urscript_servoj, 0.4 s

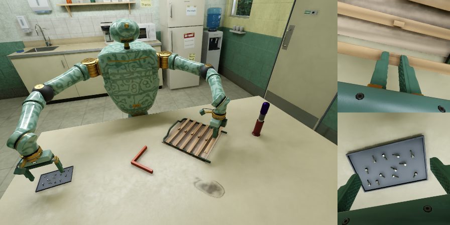R joints 93 48 -98 53 -113 90 -27, 600 -458 62, 0 0 -100, 9 -100 0, 110. L joints 93 47 -93 65 118 -96 89, 600 394 85, 0 1 -100, -66 75 1, 17. Torso joints 257. Base. Camera 1198 -11 692, -81 19 -55, 25 97 -3
servoj([1.6237, 0.8300, -1.7047, 0.9172, -1.9677, 1.5726, -0.4724]) # right
rq_move(1) # right
servoj([1.6302, 0.8243, -1.6147, 1.1302, 2.0579, -1.6834, 1.5463]) # left
rq_move(216) # left
set_torso([0.257])
set_base([0.000, 0.000, 0.0000])

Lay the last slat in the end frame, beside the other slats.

servoj([1.6239, 0.8303, -1.7048, 0.9180, -1.9681, 1.5726, -0.4717]) # right
servoj([1.5903, 0.8112, -1.6083, 1.1033, 2.0379, -1.6434, 1.5159]) # left
rq_move(228) # left
set_base([0.000, 0.000, 0.0001])
